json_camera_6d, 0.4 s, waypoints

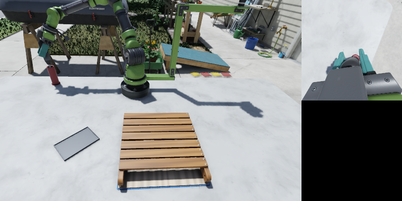R -592 -256 891, -48 84 24, -57 -51 64, 38. Camera 551, 5 -80 -60
{"arm": {"position": [-0.592, -0.256, 0.891], "rotation": [-0.665, -0.169, -0.728, -0.572, -0.511, 0.642], "gripper": 0.038}}

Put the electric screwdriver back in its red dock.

{"arm": {"position": [-0.592, -0.243, 0.901], "rotation": [-0.664, -0.175, -0.727, -0.573, -0.507, 0.644], "gripper": 0.000}}
